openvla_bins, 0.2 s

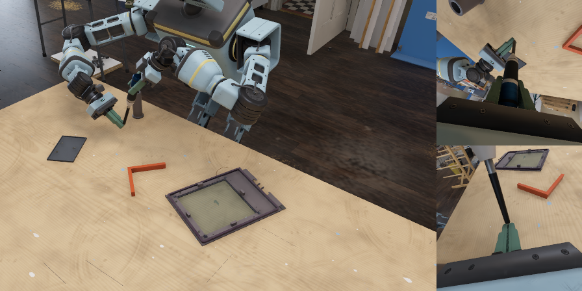R -361 -79 1620, 71 70 7, -44 51 -73, 2. L -293 -199 1489, -71 55 45, 17 75 -64, 30. Base. Camera 989, 4 -80 -59

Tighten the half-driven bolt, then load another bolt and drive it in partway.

128 128 128 128 128 128 0 128 129 127 138 110 107 0 128 128 128
